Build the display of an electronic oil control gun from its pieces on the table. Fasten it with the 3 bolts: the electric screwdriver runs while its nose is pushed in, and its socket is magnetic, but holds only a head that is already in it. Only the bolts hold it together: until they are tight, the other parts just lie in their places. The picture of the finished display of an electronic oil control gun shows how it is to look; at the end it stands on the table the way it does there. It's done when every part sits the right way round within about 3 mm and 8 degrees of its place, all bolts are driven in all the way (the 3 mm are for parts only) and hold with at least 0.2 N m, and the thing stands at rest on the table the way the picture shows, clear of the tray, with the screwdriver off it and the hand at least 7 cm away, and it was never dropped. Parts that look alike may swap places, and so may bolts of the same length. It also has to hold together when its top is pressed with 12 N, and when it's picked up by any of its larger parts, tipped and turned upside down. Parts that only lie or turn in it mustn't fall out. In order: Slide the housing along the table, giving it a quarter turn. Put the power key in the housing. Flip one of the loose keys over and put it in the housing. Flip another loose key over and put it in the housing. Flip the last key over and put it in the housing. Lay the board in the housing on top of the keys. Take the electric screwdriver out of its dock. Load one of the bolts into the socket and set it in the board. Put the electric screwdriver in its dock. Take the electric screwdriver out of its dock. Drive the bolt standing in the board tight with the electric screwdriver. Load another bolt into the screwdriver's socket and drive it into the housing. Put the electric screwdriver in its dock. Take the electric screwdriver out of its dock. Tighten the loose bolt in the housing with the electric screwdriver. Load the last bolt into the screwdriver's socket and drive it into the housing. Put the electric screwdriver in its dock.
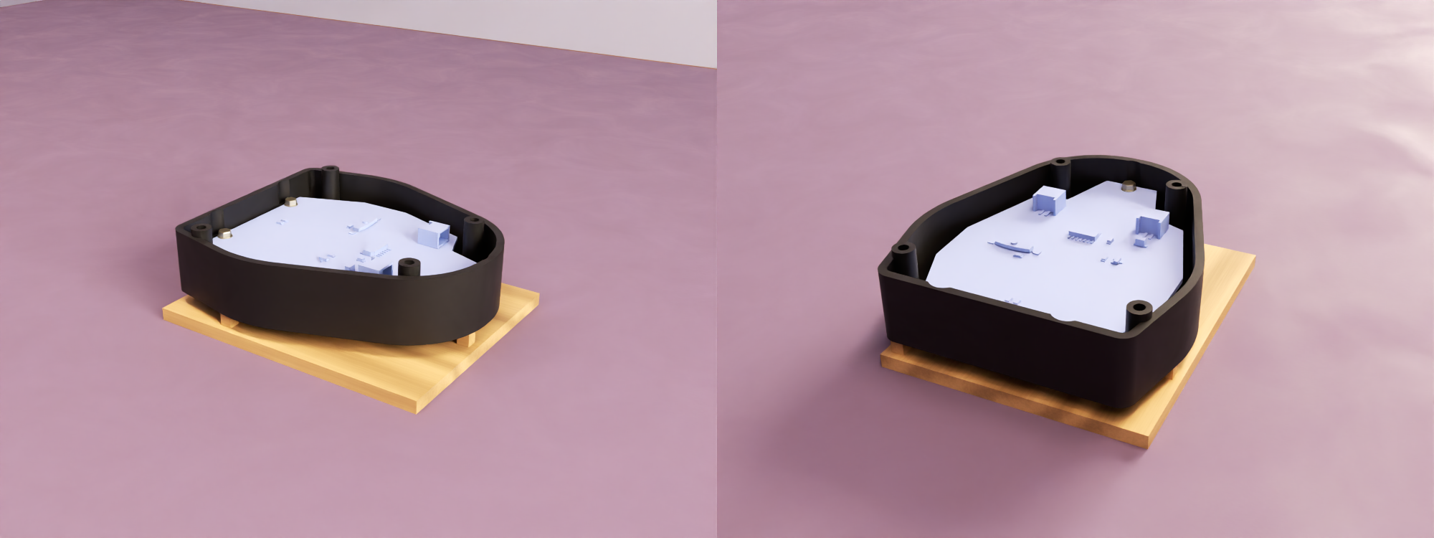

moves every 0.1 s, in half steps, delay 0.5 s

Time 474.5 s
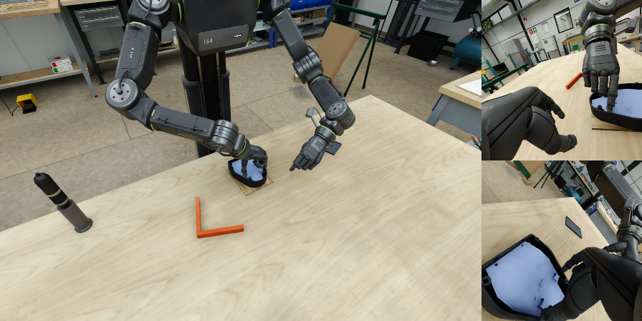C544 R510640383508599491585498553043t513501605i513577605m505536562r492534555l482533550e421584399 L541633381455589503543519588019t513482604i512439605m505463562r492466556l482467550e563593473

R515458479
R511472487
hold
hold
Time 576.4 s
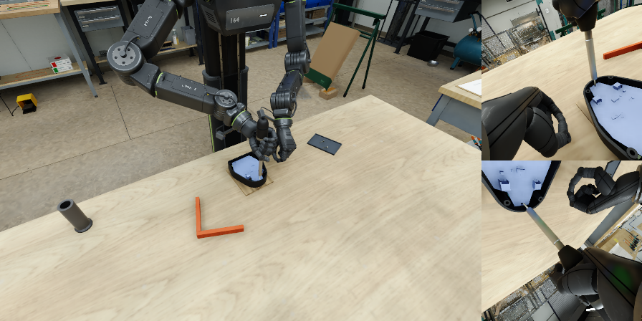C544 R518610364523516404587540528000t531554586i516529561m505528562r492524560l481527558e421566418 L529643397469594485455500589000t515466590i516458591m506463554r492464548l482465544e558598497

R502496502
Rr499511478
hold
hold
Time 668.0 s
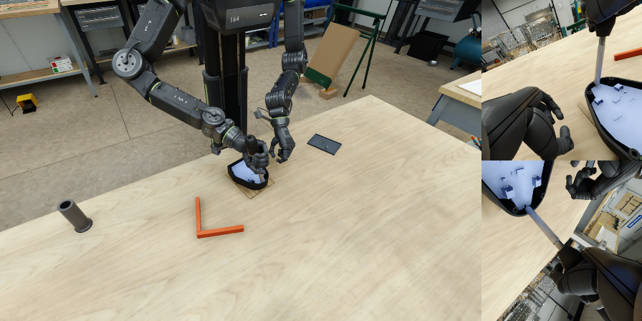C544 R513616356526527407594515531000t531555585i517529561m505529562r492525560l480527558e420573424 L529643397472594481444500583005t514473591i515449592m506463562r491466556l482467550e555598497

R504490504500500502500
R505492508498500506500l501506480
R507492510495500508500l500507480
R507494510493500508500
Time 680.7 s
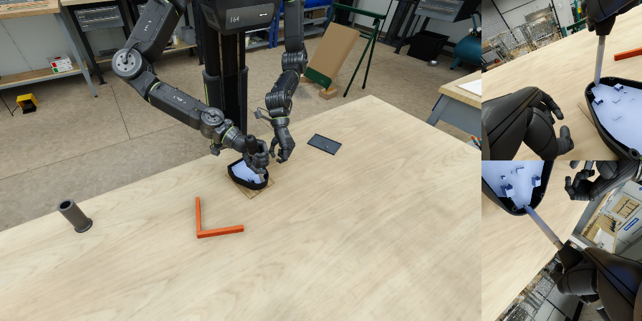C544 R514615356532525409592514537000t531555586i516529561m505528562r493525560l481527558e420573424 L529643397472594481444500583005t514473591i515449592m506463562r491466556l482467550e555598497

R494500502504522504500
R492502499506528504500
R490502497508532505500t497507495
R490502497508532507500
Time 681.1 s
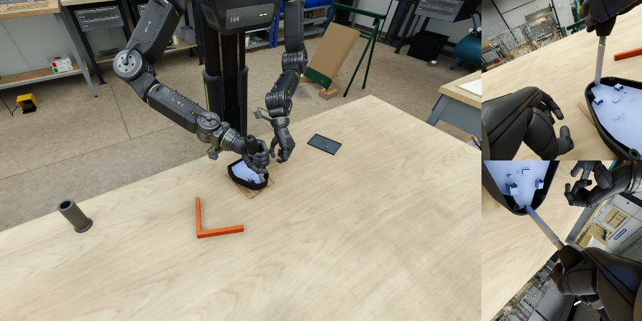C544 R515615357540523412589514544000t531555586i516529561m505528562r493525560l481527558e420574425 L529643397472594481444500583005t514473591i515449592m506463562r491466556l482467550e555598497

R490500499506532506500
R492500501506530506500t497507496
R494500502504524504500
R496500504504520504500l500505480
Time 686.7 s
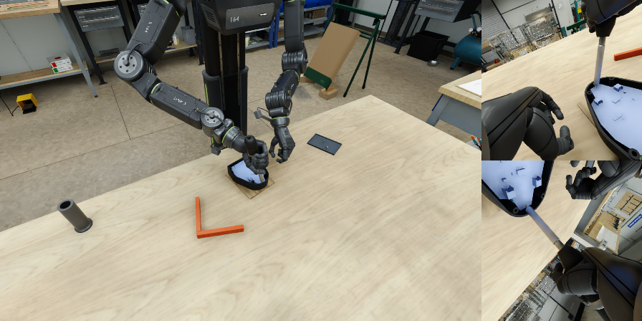C544 R513616356526527407594515531000t531555585i516529561m505528562r493524560l481527558e420574425 L529643397472594481444500583005t514473591i515449592m506463562r491466556l482467550e555598497

hold
hold
Rm500507480
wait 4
R500496502
R500494502
R502492504498500502500
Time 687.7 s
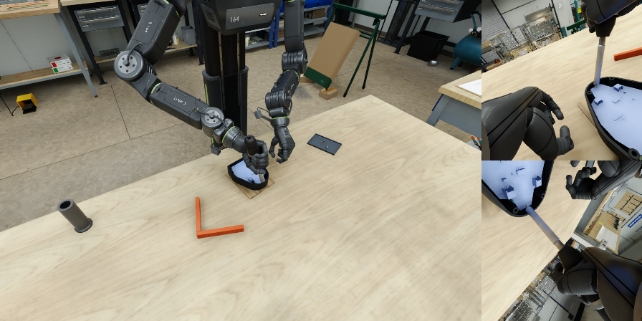C544 R513616356526527407594515531000t531555585i516529561m504528562r493524560l481527558e420574425 L529643397472594481444500583005t514473591i515449592m506463562r491466556l482467550e555598497

R504490506496500504500
R509490509493500508500
R511490511491500509500
R515490513491500511500i501510484
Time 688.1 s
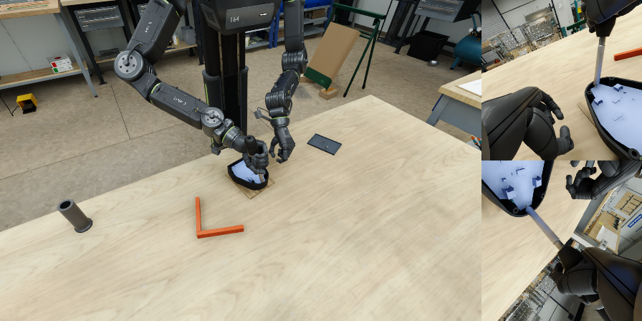C544 R513616356526527407594515531000t531555585i516529561m504528562r493524560l481527558e420574425 L529643397472594481444500583005t514473591i515449592m506463562r491466556l482467550e555598497

R515490515491500511500
R515490515491500511500
R513490515491500511500e509490487
R515492515491500511500
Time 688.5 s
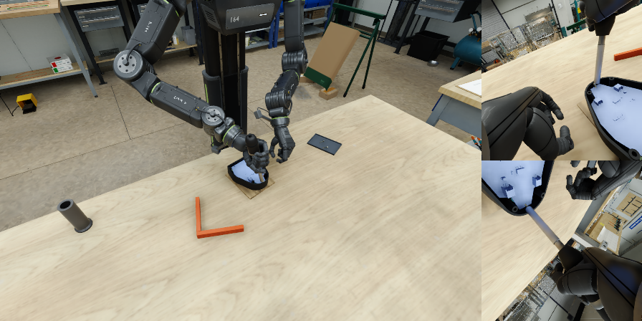C544 R514615357525525407594518530000t531555585i516529561m504528562r493524560l481527558e420574425 L529642397472594481444500583005t514473591i515449592m506463562r491466556l482467550e555598497

R513490513491500511500
R515492515491500511500
R515490515491500511500
R511492513493500510500
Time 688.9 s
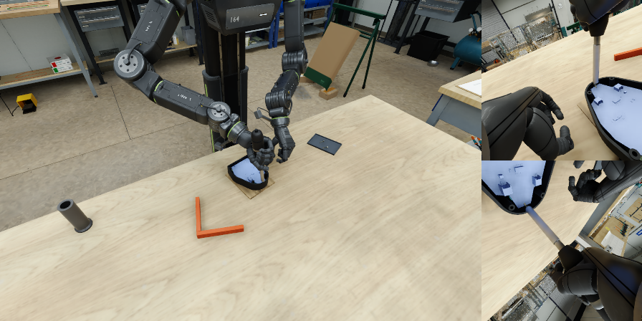C544 R516613358524522405592526529000t531555585i516529561m504528562r493524560l481527558e421573423 L529643397472594481444500583005t514473591i515449592m506463562r491466556l482467550e555598497

Rm501507480
hold
hold
Rm500507480
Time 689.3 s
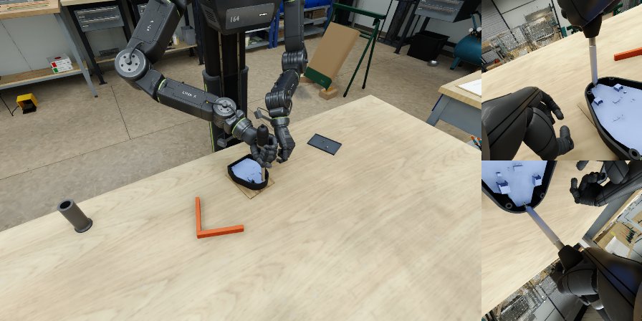C544 R519612361522517404590535527000t531555585i516529561m504528562r493524560l481527558e423572421 L529643397472594481444500583005t514473591i515449592m506463562r491466556l482467550e555598497

hold
hold
hold
hold
hold
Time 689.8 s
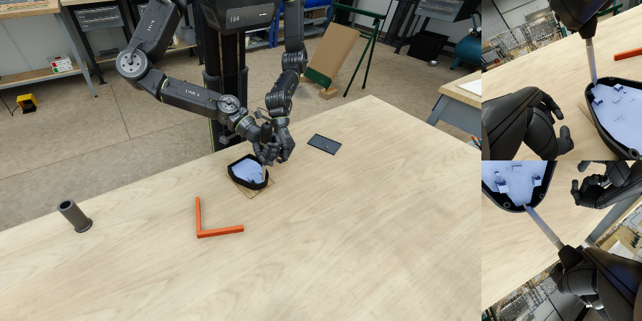C544 R520612361521515404589538526000t531555585i516529561m505528562r493524560l481527558e424572421 L529643397472594481444500583005t514473591i515449592m506463562r491466556l482467550e555598497

hold
Rt497507496
Rr500511478
hold
hold
Rr499511478
hold
hold
hold
hold
hold
Rr498511478
hold
Rm499507480
hold
hold
Rm500507480
hold
hold
Rr499511478
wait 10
Rm501507480
hold
Rt498507496
hold
hold
Rm500507480
hold
hold
hold
hold
hold
hold
Rt497507496
hold
hold
hold
Rm499507480
hold
hold
hold
Ri501510483
hold
Rm500507480
hold
hold
hold
hold
hold
hold
hold
hold
Rm501507481
hold
Rt496508495
hold
hold
hold
hold
Rm500507480
hold
Rt497507496
hold
hold
hold
hold
hold
Rm499507481
Rt498507495i501510484
hold
hold
hold
hold
hold
Rt497507496m500507480
hold
hold
hold
hold
hold
hold
Rm501507481
hold
hold
hold
Rr499511478
hold
hold
Rm500507480
hold
hold
hold
hold
hold
hold
Rm499507481
hold
hold
hold
hold
hold
hold
Rm500507480
hold
hold
hold
hold
hold
hold
Rm501507481
hold
hold
hold
hold
hold
hold
Rm500507480
hold
hold
hold
hold
hold
hold
Rm499507481
hold
Ri500510483
hold
hold
Rt497507496
Rm500507480
hold
hold
hold
hold
Ri501510484
Rm501507481
hold
hold
hold
hold
hold
Rl500505480
Rm500507480
hold
hold
Rr498511478
hold
hold
hold
Rr499511478l501506480
hold
hold
hold
Ri502510483
hold
Rm500507481
hold
R500498502
R496498500
R490498497i501510484
R488500497500500502500
R488502497
R492504499l501506480
R496506502
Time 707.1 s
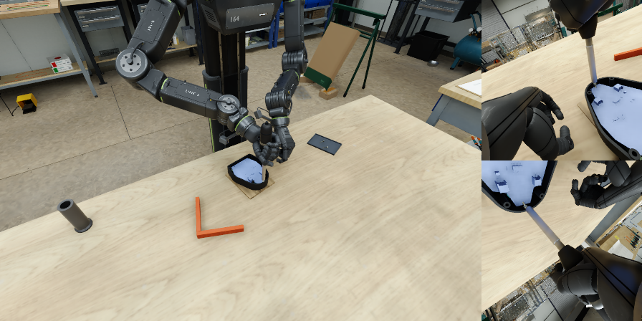C544 R520612361522515404589538526000t531555585i517529561m505528562r493524560l481527558e424572421 L529643397472594481444500583005t514473591i515449592m506463562r491466556l482467550e555598497

R500508504
R502508504
Rr499511478
Rm499507480
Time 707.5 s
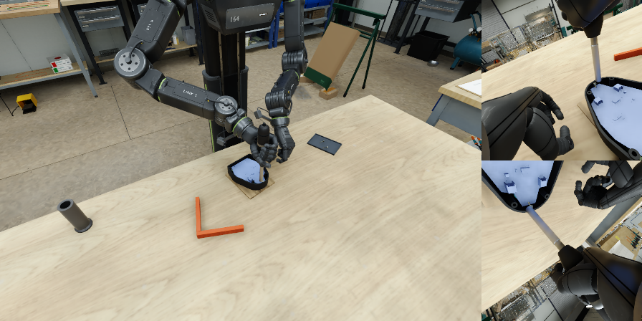C544 R518612360521515404589539526000t531555585i517529561m505528562r493524560l481527558e422571421 L529643397472594481444500583005t514473591i515449592m506463562r491466556l482467550e555598497

hold
hold
R500502504
hold
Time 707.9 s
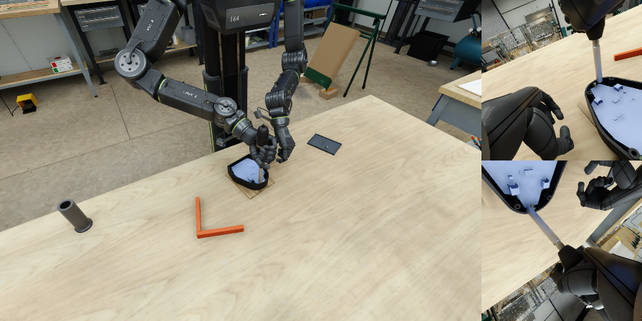C544 R517613360521515404589539526000t531555585i517529561m505528562r493524560l481527558e423572421 L529642397472594481444500583005t514473591i515449592m506463562r491466556l482467550e555598497

Rm500507481
Ri500510484
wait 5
Rm501507480l500505480
Ri501510484
hold
hold
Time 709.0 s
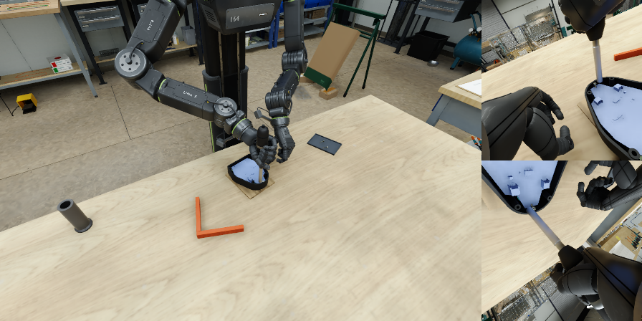C544 R517613360521516404589539526000t531555585i516529561m504528562r493524560l481527558e423572421 L529642397472594481444500583005t514473591i515449592m506463562r491466556l482467550e555598497

hold
hold
Rl501506480
hold
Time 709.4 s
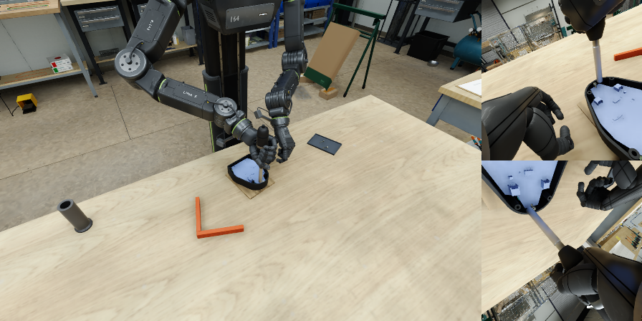C544 R517613360521516404588539526000t531555585i516529561m505528562r493524560l480527557e423572421 L529642397472594481444500583005t514473591i515449592m506463562r491466556l482467550e555598497

hold
hold
hold
hold
Rm500507481
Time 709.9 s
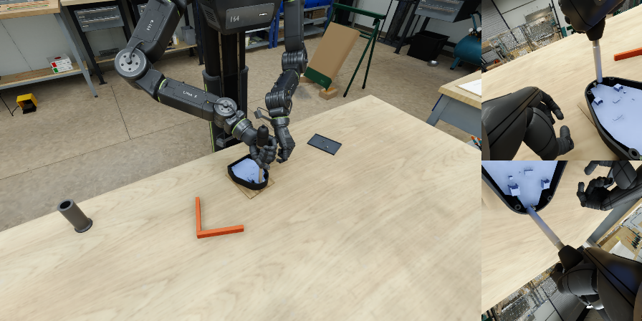C544 R517613360521516404588539526000t531555585i516529561m505528562r493524560l481527558e423572421 L529642397472594481444500583005t514473591i515449592m506463562r491466556l482467550e555598497

hold
Ri502510484
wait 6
Ri501510484
Rr500511478
hold
hold
hold
Rr499511478
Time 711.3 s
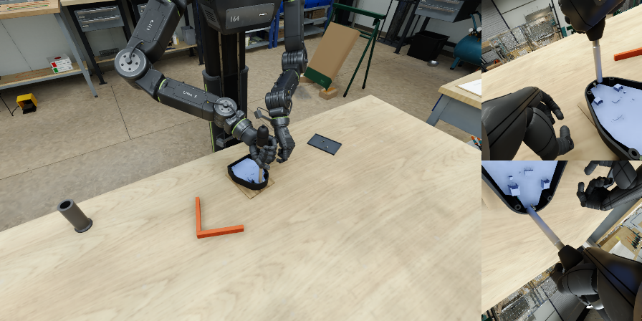C544 R517613360521516404588539526000t531555585i517529561m505528562r493524560l481527558e423572421 L529642397472594481444500583005t514473591i515449592m506463562r491466556l482467550e555598497

Rl501506480
hold
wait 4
Rr498511478
hold
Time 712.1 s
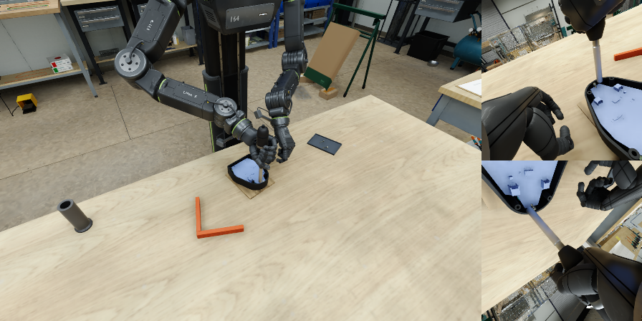C544 R517613360521516404588539526000t531555585i516529561m505528562r493524560l481527558e423572421 L529642397472594481444500583005t514473591i515449592m506463562r491466556l482467550e555598497

hold
hold
hold
hold
Ri500510484
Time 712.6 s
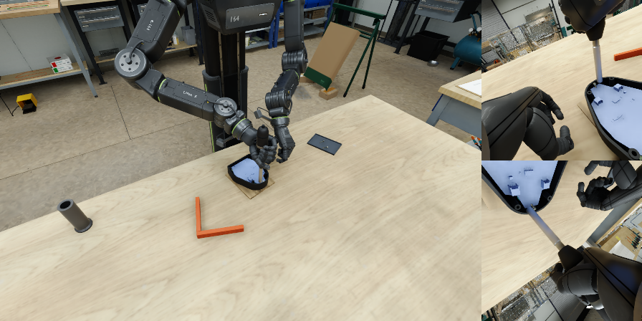C544 R517613360521516404588539526000t531555585i516529561m505528562r493524560l481527558e423572421 L529642397472594481444500583005t514473591i515449592m506463562r491466556l482467550e555598497

hold
hold
Rr499511478
hold
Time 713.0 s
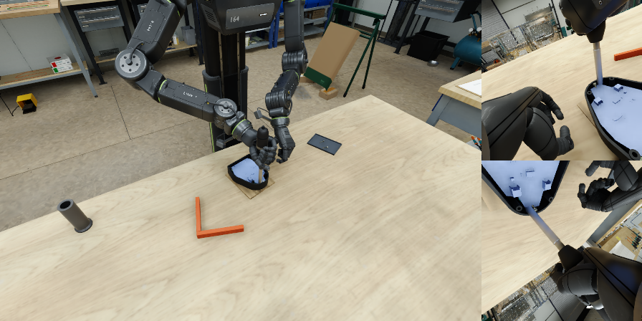C544 R517614360521515404588539526000t531555585i516529561m505528562r492524560l481527558e423572422 L529643397472594481444500583005t514473591i515449592m506463562r491466556l482467550e555598497

hold
hold
Ri501510484m499507480l500505480
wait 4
Rm500507480
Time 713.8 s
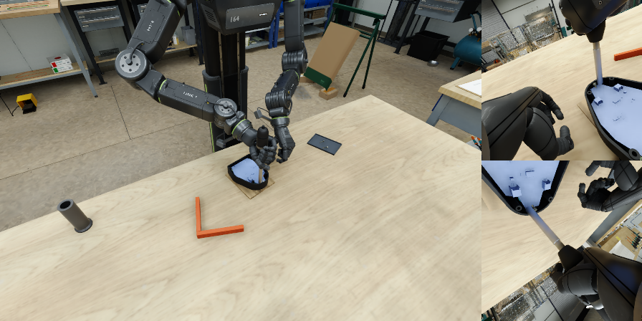C544 R517614360521515404589539526000t531555585i516529561m505528562r493524560l481527558e423572422 L529643397472594481444500583005t514473591i515449592m506463562r491466556l482467550e555598497

Rl501506480
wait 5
Rm501507481
R502496502
R502492502
R500488504t498507496
R500488506
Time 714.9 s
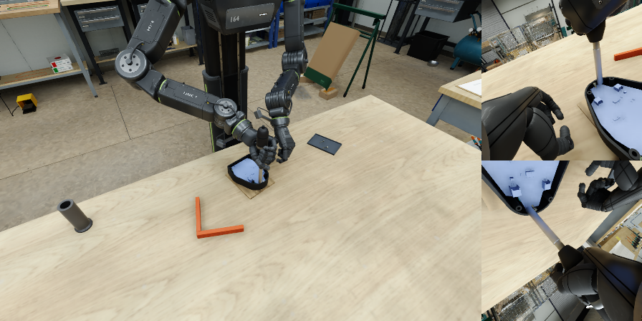C544 R517614360521515404588539526000t531555585i516529561m504528562r493524560l481527558e423572422 L529643397472594481444500583005t514473591i515449592m506463562r491466556l482467550e555598497

R498490506
R498496506
hold
R500500506m500507480
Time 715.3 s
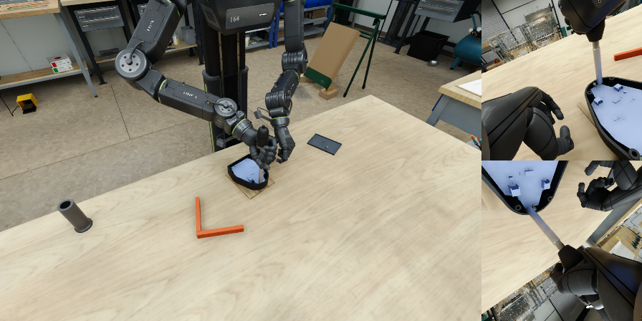C544 R517613360521515404588539526000t531555585i516529561m505528562r493524560l481527558e423572421 L529643397472594481444500583005t514473591i515449592m506463562r491466556l482467550e555598497

Ri502510484
hold
hold
hold
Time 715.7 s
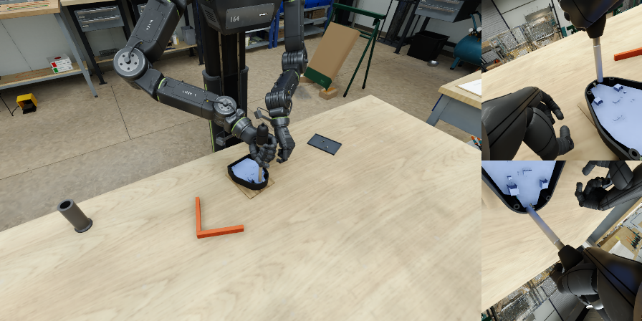C544 R517612361521515404589539526000t532555586i516529561m505528562r493524560l481527558e422571422 L529643397472594481444500583005t514473591i515449592m506463562r491466556l482467550e555598497

Ri501510484
hold
hold
Rm499507481
hold
Rt496508495
hold
hold
Ri500510484
hold
Rm500507481
hold
hold
Rt497507496
Ri501510484
hold
hold
hold
Rm501507481
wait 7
R502500502502500502500m500507480
R502502502
R502502502
R500502502502500500500
R500502502
R500502504
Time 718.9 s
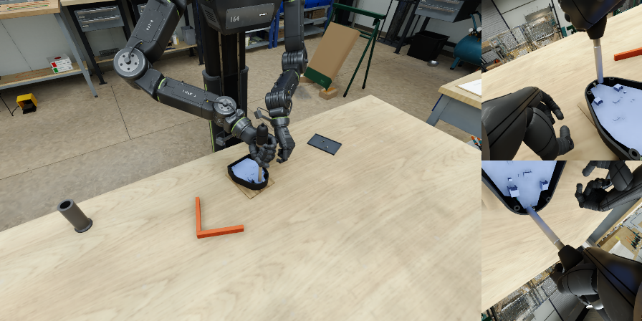C544 R517613361521515404588539526000t531555586i516529561m505528562r493524560l481527558e422571422 L529643397472594481444500583005t514473591i515449592m506463562r491466556l482467550e555598497

hold
Ri502510484
Rt498507495
R500498502
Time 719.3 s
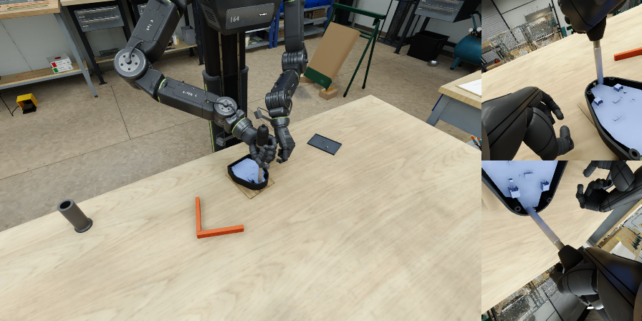C544 R517613361521516404588539526000t531555586i516529561m505528562r493524560l481527558e422571421 L529643397472594481444500583005t514473591i515449592m506463562r491466556l482467550e555598497

Rm499507481r499511478
Ri501510484
hold
hold
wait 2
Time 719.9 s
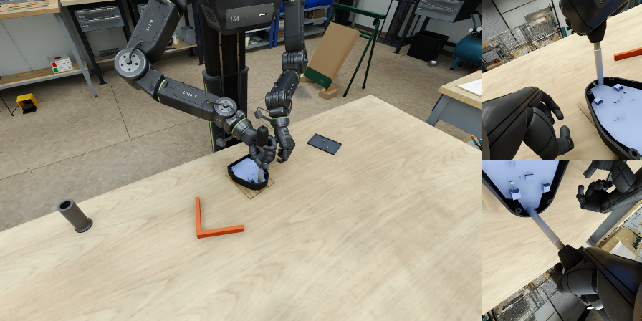C544 R517614361521516404588539526000t532555585i517529561m504528562r493524560l481527558e422572422 L529643397472594481444500583005t514473591i515449592m506463562r491466556l482467550e555598497

hold
Rm500507481
hold
hold
hold
Ri500510484
hold
Rt497507497
hold
hold
Rt496507496
hold
Ri501510484m501507480
hold
Rt497508495
hold
hold
hold
hold
Rm500507481
Rl500506481
Rl500505480
hold
hold
Rl501506481
Rl501506480
hold
hold
Rt498508494
hold
Rm499507480
Rt497507495
hold
hold
hold
Rt497506497
Rm500507481
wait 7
Ri502510484m501507481
hold
hold
Rt496506497i501510484
hold
hold
Rt498506496
Rm500507480
hold
Rt496506497
hold
hold
Rt498506496m499507481
hold
hold
Rt496506497
hold
hold
Rt498507496r498511478
Rm500507481
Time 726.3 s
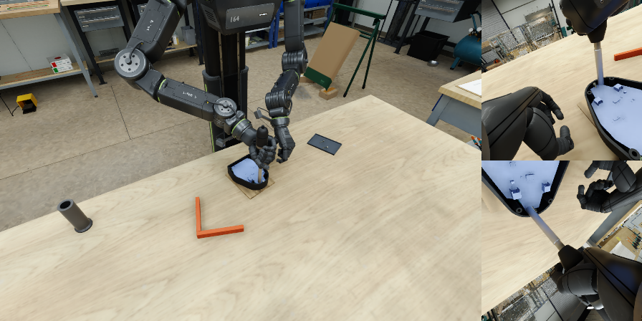C544 R517614361521516404588539526000t532555586i517529561m504528562r492524560l481527558e422572422 L529643397472594481444500583005t514473591i515449592m506463562r491466556l482467550e555598497

R502498502
R504498500
R506496500500498500500
R506496502500496500500i500510484
R506496504500494500500r499511478
R504496504500492500500
R506496504502492500500i501510484
R506498502502492500500m501507480
R506498502502492500500
R504498504500492502500t497507496
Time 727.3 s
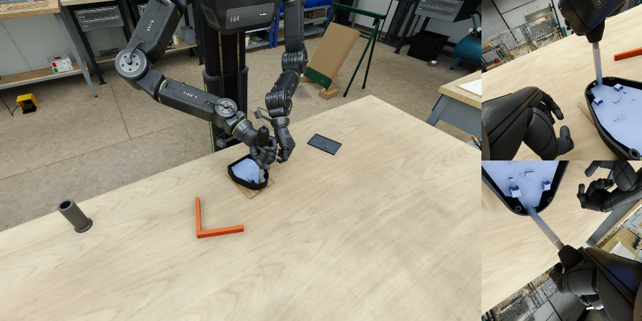C544 R518614360523516404588539527000t532555586i516529561m504528562r492524560l481527558e423572421 L529643397472594481444500583005t514473591i515449592m506463562r491466556l482467550e555598497

R504498504500492502500
R504498504500490500500
R504498504500490500500
R504496504500490500500
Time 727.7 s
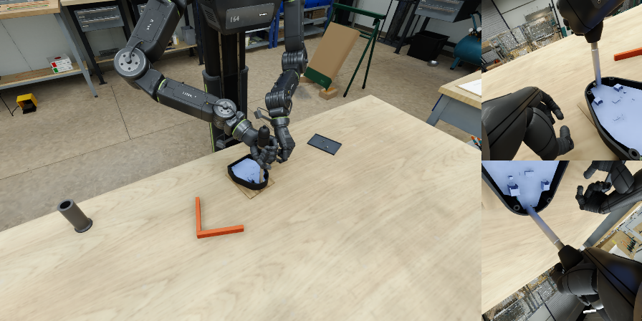C544 R519614361527516405587539532000t532555586i516529561m505528562r493524560l481527558e423570420 L529643397472594481444500583005t514473591i515449592m506463562r491466556l482467550e555598497

R504496504500490500500m500507481
R504498504502490500500
R506498504500490500500
R506498504500492500500
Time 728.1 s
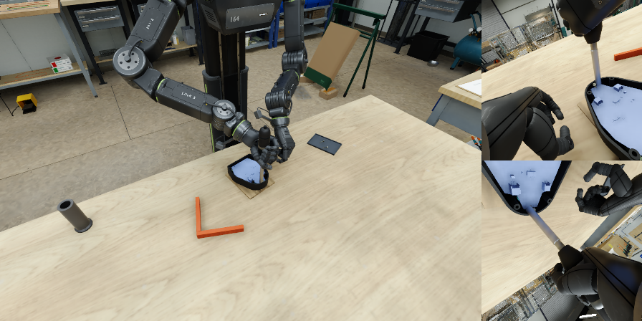C544 R520614361533516407585539536000t532555586i516529561m505528562r493524560l481527558e423569420 L529643397472594481444500583005t514473591i515449592m506463562r491466556l482467550e555598497

R504496504500494500500
hold
hold
hold
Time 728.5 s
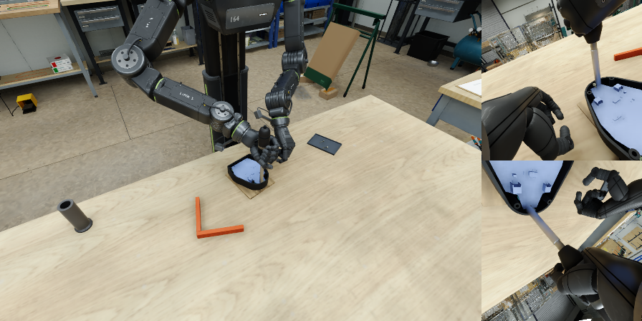C544 R521614361538516409582539541000t532555586i516529561m505528562r493524560l481527558e422568419 L529643397472594481444500583005t514473591i515449592m506463562r491466556l482467550e555598497

hold
Rm499507481
hold
Rr499511478
